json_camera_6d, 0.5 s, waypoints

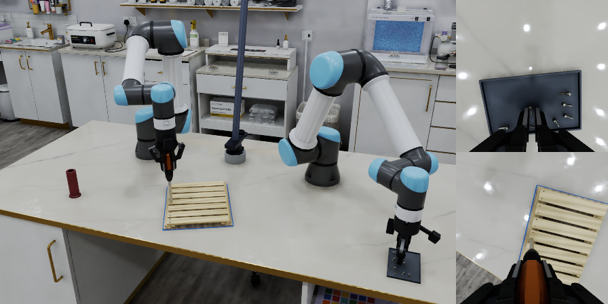R -221 47 1656, 3 92 39, 95 -15 28, 30. L 538 327 1391, 1 91 41, -45 37 -82, 8. Camera 905, -2 -91 -41
{"right": {"position": [-0.221, 0.047, 1.656], "rotation": [-0.312, -0.364, 0.878, 0.950, -0.146, 0.277], "gripper": 0.030}, "left": {"position": [0.538, 0.327, 1.391], "rotation": [0.895, 0.173, -0.411, -0.446, 0.369, -0.816], "gripper": 0.008}}

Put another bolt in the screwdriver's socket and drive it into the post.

{"right": {"position": [-0.221, 0.051, 1.658], "rotation": [-0.311, -0.364, 0.878, 0.950, -0.147, 0.276], "gripper": 0.021}, "left": {"position": [0.539, 0.329, 1.391], "rotation": [0.895, 0.173, -0.411, -0.446, 0.368, -0.816], "gripper": 0.003}}
